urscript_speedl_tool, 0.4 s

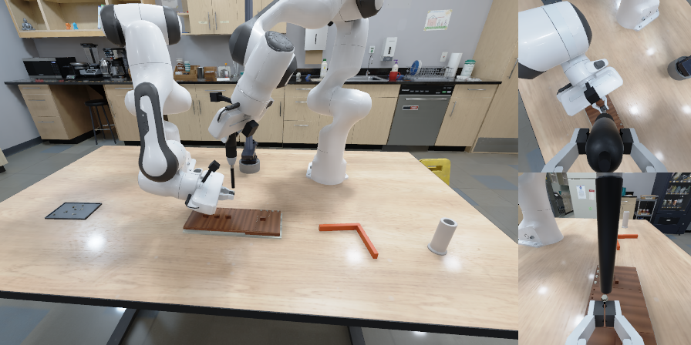R -99 431 672, 97 23 0, 0 0 -100, 2. L -84 227 669, -46 84 28, 53 0 85, 33. Camera 532, -1 46 89, 100 1 0

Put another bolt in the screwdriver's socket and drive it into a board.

speedl(in_tool([0.000, 0.000, 0.000, 0.00, 0.00, 0.00]), a=5) # right
rq_move(254) # right
speedl(in_tool([-0.016, 0.001, 0.021, -0.01, 0.00, 0.02]), a=5) # left
rq_move(251) # left
